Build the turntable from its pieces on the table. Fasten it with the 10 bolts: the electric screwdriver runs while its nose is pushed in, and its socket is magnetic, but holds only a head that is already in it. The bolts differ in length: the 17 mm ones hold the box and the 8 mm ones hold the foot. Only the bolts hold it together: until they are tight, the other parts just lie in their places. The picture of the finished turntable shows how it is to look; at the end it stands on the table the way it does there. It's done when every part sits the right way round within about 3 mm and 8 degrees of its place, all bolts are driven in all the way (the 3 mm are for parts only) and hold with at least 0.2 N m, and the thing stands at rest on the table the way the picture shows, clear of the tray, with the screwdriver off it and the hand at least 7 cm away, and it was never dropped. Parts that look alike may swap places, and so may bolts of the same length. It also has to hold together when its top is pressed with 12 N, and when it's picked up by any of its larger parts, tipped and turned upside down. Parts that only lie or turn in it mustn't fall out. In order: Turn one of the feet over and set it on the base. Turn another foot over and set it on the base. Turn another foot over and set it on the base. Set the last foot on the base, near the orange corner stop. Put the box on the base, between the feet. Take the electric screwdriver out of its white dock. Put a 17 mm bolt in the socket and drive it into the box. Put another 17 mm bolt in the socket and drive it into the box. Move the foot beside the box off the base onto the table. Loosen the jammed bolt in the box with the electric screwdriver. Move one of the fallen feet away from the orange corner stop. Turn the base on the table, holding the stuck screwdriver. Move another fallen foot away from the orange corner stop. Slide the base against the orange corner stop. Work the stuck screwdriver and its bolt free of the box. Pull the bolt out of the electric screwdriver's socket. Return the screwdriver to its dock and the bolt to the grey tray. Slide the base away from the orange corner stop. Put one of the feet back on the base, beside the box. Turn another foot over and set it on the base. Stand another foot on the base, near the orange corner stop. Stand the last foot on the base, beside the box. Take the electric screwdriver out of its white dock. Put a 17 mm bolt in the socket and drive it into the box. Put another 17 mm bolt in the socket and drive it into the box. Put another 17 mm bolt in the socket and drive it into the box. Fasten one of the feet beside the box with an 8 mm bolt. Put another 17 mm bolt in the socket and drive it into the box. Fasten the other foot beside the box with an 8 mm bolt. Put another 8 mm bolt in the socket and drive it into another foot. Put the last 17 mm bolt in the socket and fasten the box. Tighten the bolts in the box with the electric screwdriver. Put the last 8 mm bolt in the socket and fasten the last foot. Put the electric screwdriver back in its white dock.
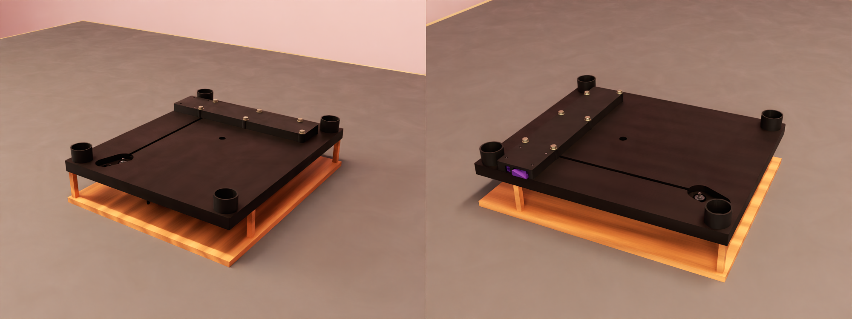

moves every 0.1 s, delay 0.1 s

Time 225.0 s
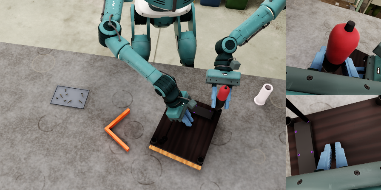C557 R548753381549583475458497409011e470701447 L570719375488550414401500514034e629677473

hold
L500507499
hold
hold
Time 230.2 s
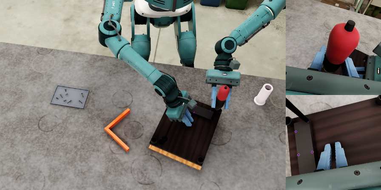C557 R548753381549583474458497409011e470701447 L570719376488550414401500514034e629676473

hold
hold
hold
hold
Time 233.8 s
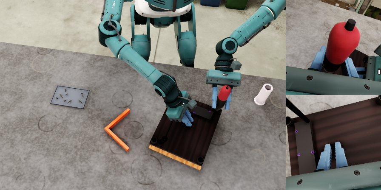C557 R548753381549583475458497409011e470700447 L571720375487550415401497513034e630677473

hold
L501505500
L500507500
hold
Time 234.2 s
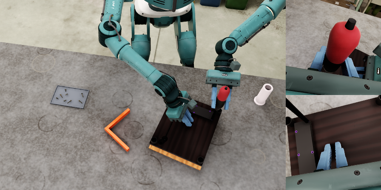C557 R548753381549583475458497409011e470700447 L570720375488551415401500514034e629676472

L500506501
hold
L502507499
hold
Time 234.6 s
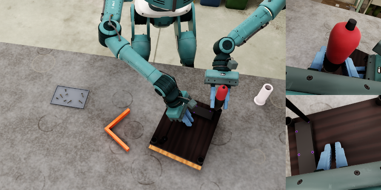C557 R548753381549583474458497409011e470701447 L569720376488549413401501514034e630677473

hold
L497504500
hold
hold
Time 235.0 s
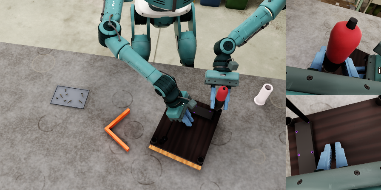C557 R548753381549583474458497409011e470701447 L569720376489549414401502514035e629677472

L503504498
L503501498
L503500498
hold
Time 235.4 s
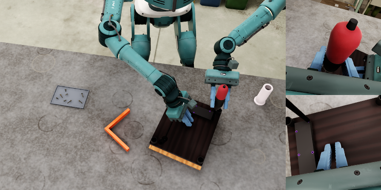C557 R548753381549583475458497409011e470701447 L569719376488549414401501515035e629677473

L503504497
L503506497
L503507497
hold
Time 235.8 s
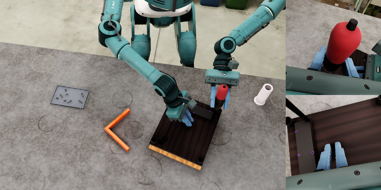C557 R548753381549583474458497409011e470701447 L569720376488549414401501515035e629677472

hold
hold
hold
hold
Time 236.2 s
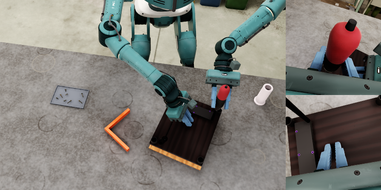C557 R548753381549583475458497409011e470700447 L571720375487550415401497513035e630677473

hold
hold
hold
hold
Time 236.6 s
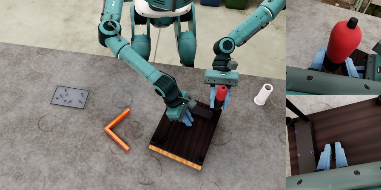C557 R548753381549583474458497409011e470701447 L569720376488549414401502515034e629677472

hold
L504504497
hold
L503505498
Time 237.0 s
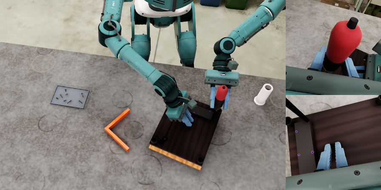C557 R548753381549583474458497409011e470701447 L569720376488550414401502515034e629677472

L503508498
L503510498
hold
hold
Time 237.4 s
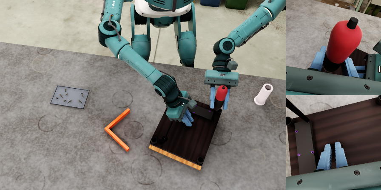C557 R548753381549583474458497409011e470701447 L569721376488549413401502514034e629678472

L502508498
hold
hold
hold
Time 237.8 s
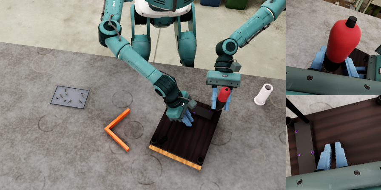C557 R548753381549583475458497409011e470701447 L569721375489551414401502514034e629677472

hold
hold
hold
L498503500
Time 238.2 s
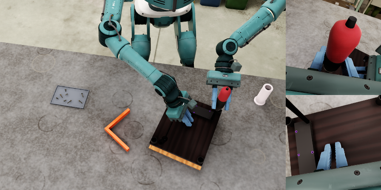C557 R548753381549583475458497409011e470701447 L570721375488551415401500514034e629677472

L502501500
L502502498
hold
L499506498
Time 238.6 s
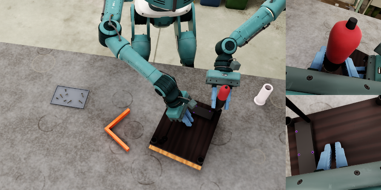C557 R548753381549583475458497409011e470701447 L570720376487549414401499514035e630678473

L499508498e496499498
L499508498
hold
hold
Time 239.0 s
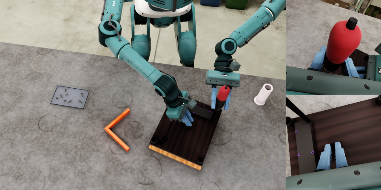C557 R548753381549583474458497409011e470701447 L570721376487550414401498513035e630677473

hold
hold
hold
hold
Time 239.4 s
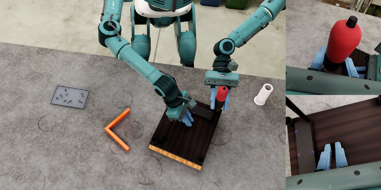C557 R548753381549583474458497409011e470701447 L569721375488549414401500514035e629678472

hold
hold
L500504500
L500502499
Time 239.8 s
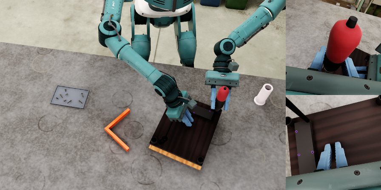C557 R548753381549583474458497409011e470701447 L570721375489550414401501513035e629677472

L500501499
hold
L500504499
L500507498
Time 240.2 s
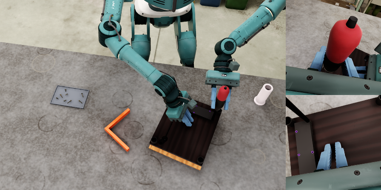C557 R548753381549583475458497409011e470701447 L570721375488550414401501514035e629677472

L500509498
hold
hold
hold
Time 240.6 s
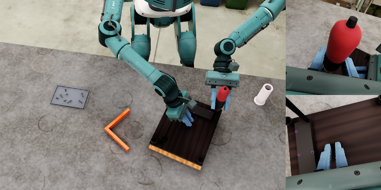C557 R548753381549583474458497409011e470701447 L570721375489550414401501514035e629677472

hold
hold
hold
hold
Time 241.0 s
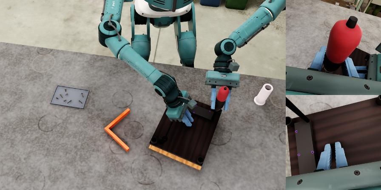C557 R548753381549583474458497409011e470701447 L570721375488550414401501514035e629677472

hold
hold
hold
hold
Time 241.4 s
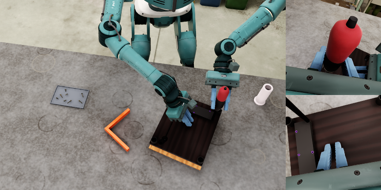C557 R548753381549583474458497409011e470701447 L570721375488550414401501514035e629677472

hold
hold
hold
hold
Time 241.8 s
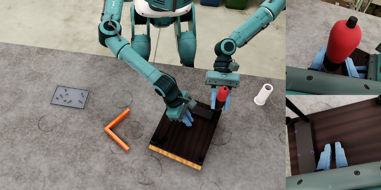C557 R548753381549583474458497409011e470701447 L570721375488550414401501514035e629677472

hold
hold
hold
hold
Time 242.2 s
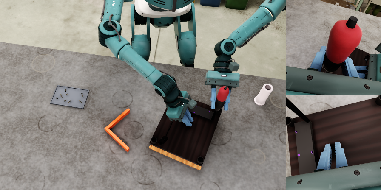C557 R548753381549583474458497409011e470701447 L570721375488550414401501514035e629677472

hold
hold
hold
hold
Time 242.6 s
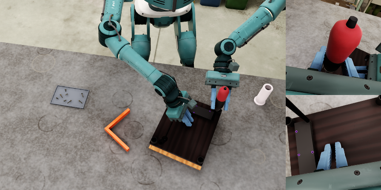C557 R548753381549583474458497409011e470701447 L570721375488550414401501514035e629677472

hold
hold
hold
hold
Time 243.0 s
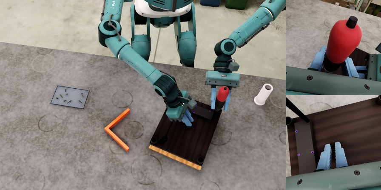C557 R548753381549583474458497409011e470701447 L570721375488550414401501514035e629677472

hold
hold
hold
hold
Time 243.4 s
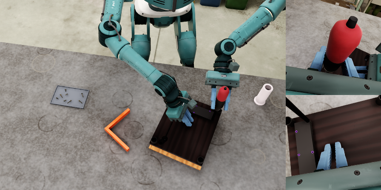C557 R548753381549583474458497409011e470701447 L570721375488550414401501514035e629677472

hold
hold
hold
hold
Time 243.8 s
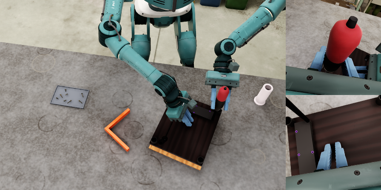C557 R548753381549583474458497409011e470701447 L570721375488550414401501514035e629677472

hold
hold
hold
hold
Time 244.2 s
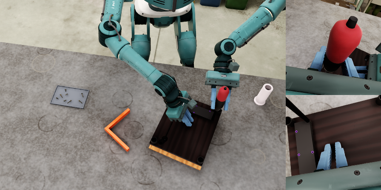C557 R548753381549583474458497409011e470701447 L570721375488550414401501514035e629677472

hold
hold
hold
hold
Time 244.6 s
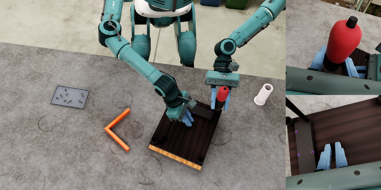C557 R548753381549583474458497409011e470701447 L570721375488550414401501514035e629677472

hold
hold
hold
hold
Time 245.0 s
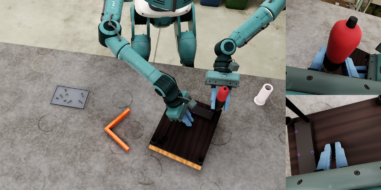C557 R548753381549583474458497409011e470701447 L570721375488550414401501514034e629677472

hold
hold
hold
hold
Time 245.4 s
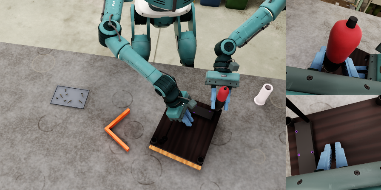C557 R548753381549583474458497409011e470701447 L570721375488550414401501514034e629677472

hold
hold
hold
hold
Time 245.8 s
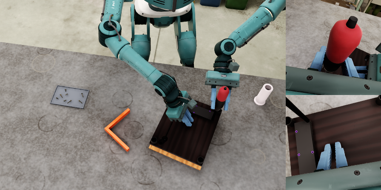C557 R548753381549583474458497409011e470701447 L570721375488550414401501514034e629677472

hold
hold
hold
hold
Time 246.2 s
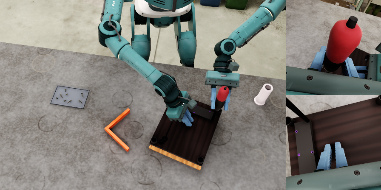C557 R548753381549583474458497409011e470701447 L570721375488550414401501514034e629677472

hold
hold
hold
hold
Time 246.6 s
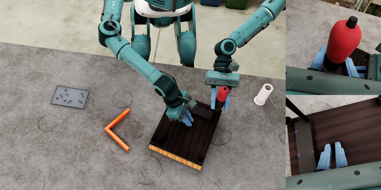C557 R548753381549583474458497409011e470701447 L570721375488550414401501514034e629677472

hold
hold
hold
hold
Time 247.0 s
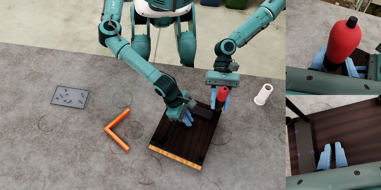C557 R548753381549583474458497409011e470701447 L570721375488550414401501514034e629677472

hold
hold
hold
hold
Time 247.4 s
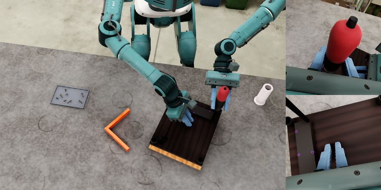C557 R548753381549583474458497409011e470701447 L570721375488550414401501514034e629677472

hold
L501506498
hold
hold
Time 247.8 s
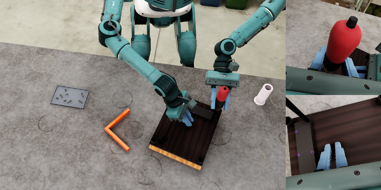C557 R548753381549583474458497409011e470701447 L570721375488550414401501514034e629677472

hold
hold
hold
hold
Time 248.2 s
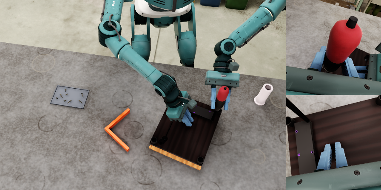C557 R548753381549583474458497409011e470701447 L570721375488550414401501514034e629677472

hold
hold
hold
hold
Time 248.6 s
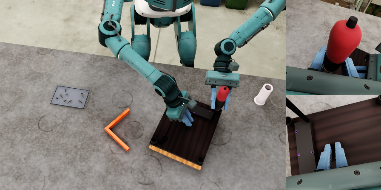C557 R548753381549583474458497409011e470701447 L570721375488550414401501514034e629677472

hold
hold
hold
hold
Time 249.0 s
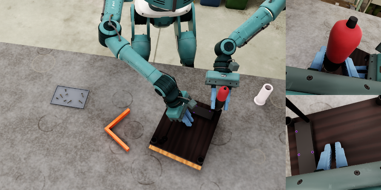C557 R548753381549583474458497409011e470701447 L570721375488550414401501514034e629677472

hold
hold
hold
hold
